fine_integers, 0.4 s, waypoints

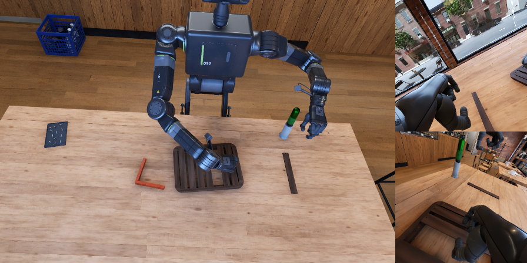R 434 62 791, -34 -5 -94, -15 99 0, 21, tips 17 22 107, 17 72 108, 6 44 74, -10 40 66, -21 39 59. L 371 395 954, 31 -20 -93, -95 -3 -31, 23, tips 17 -21 107, 16 -73 107, 7 -44 74, -10 -40 66, -21 -39 60. Base. Camera 1090 -107 1881, -61 3 -79, -2 100 6
43382,6190,79146,2035,-27861,348,2123,1678,2187,10659,1655,7240,10786,619,4380,7398,-984,4030,6577,-2146,3869,5920,37137,39545,95376,-21229,21342,-5644,2296,1675,-2068,10681,1648,-7342,10732,652,-4386,7424,-976,-4043,6628,-2121,-3885,5972,0,0,0

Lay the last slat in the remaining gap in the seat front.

43332,6150,85492,2011,-27845,346,2153,1687,2178,10660,1622,7241,10798,621,4383,7381,-987,4027,6534,-2152,3899,5852,37132,39527,95384,-21228,21347,-5624,2294,1676,-2065,10700,1669,-7359,10715,653,-4388,7434,-980,-4023,6654,-2149,-3889,5992,-1,-19,-1
